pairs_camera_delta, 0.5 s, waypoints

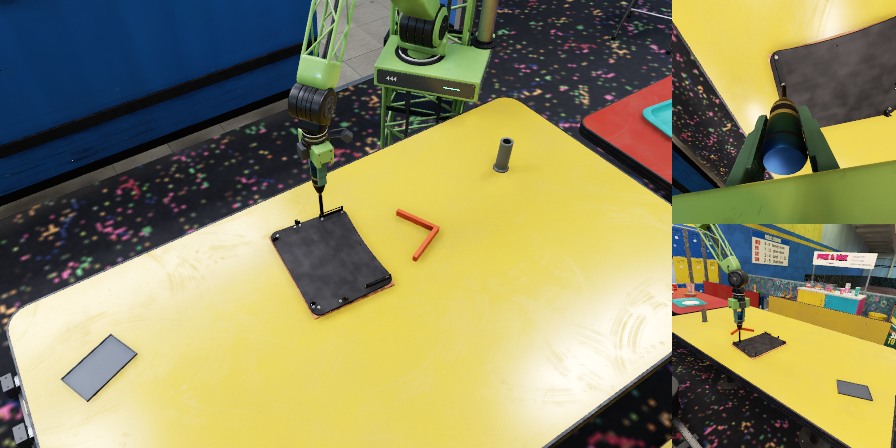R -46 -118 1520, 4 67 74, 45 65 -62, 36. Base. Camera 1971, -3 -68 -73

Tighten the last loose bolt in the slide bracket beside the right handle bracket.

position x=+0 y=+9 z=+11 grip=-10 | base forward=+0 left=+0 turn_left=+0.0
